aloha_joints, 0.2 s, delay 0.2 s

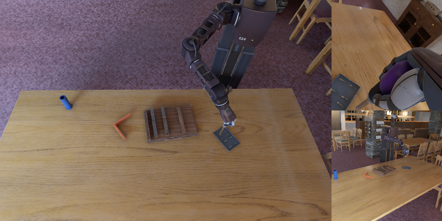R joints 83 32 -95 77 97 -44 -4, 585 -42 254, -11 10 -99, 69 73 0, 22, tips 13 21 104, 19 54 104, 5 57 104, -8 36 47, -18 35 43. Torso joints 760. Base. Camera 1159 -260 1180, -52 -10 -85, -22 98 2
[1.450, 0.560, -1.659, 1.342, 1.700, -0.763, -0.065, 0.27, 0.013, 0.021, 0.104, 0.019, 0.054, 0.104, 0.005, 0.057, 0.104, -0.008, 0.036, 0.047, -0.018, 0.035, 0.043, 0.760, 0.000, 0.000, 0.000]

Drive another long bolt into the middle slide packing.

[1.488, 0.737, -1.702, 1.372, 1.692, -0.739, 0.013, 0.09, 0.013, 0.036, 0.100, 0.019, 0.049, 0.102, 0.005, 0.049, 0.101, -0.009, 0.036, 0.047, -0.017, 0.034, 0.043, 0.754, 0.000, 0.000, 0.000]
